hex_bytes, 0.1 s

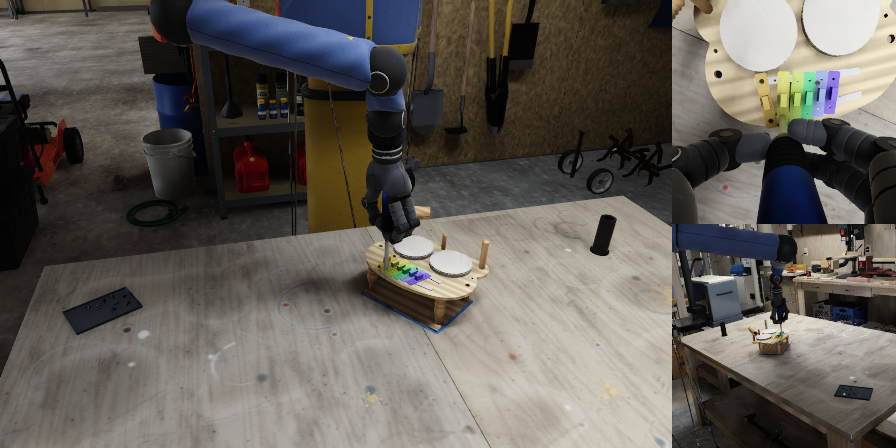R 114 608 1017, 6 100 0, 54 -3 -84, 14, tips 0 -21 158, 15 12 159, -15 19 160. Base. Camera 793, 0 50 87, 100 0 0

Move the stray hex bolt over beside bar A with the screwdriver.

7FD7F57EE800800800FFE800800800800800800800800800800800800
